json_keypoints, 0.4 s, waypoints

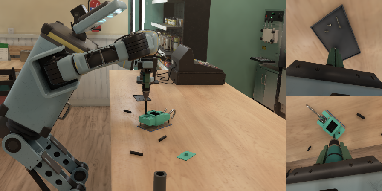R 457 -20 221, 1 1 -100, 0 -100 -1, 37. L 507 542 24, 0 0 -100, -82 57 -1, 2. Base. Camera 293 -1575 578, 9 96 -26, 100 -9 2
{"right": {"points": [455.6, -21.1, 341.2, 456.7, 8.5, 221.5, 456.9, -48.4, 221.0]}, "left": {"points": [506.1, 542.7, 143.9, 497.7, 548.6, 23.9, 515.5, 536.1, 24.0]}, "base": [0.0, 0.0, 0.000]}

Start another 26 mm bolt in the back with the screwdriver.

{"right": {"points": [455.5, -20.9, 350.7, 456.7, -9.9, 230.8, 456.8, -29.9, 230.7]}, "left": {"points": [506.6, 539.8, 153.5, 498.7, 544.0, 33.5, 515.1, 532.7, 33.6]}, "base": [0.0, -0.1, 0.000]}
